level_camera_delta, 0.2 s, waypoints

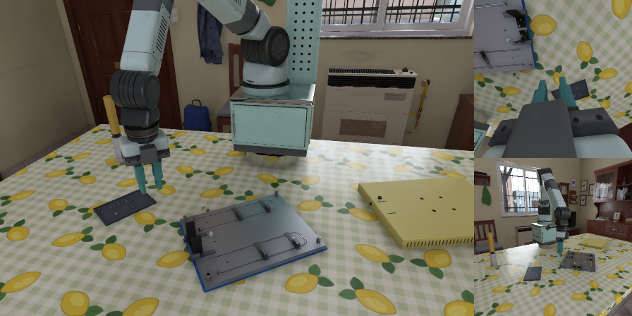R -214 379 604, -5 100 3, -88 -3 -47, 26. Camera 1282, -2 46 89, 100 4 0

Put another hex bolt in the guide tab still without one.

R456507534503494502500
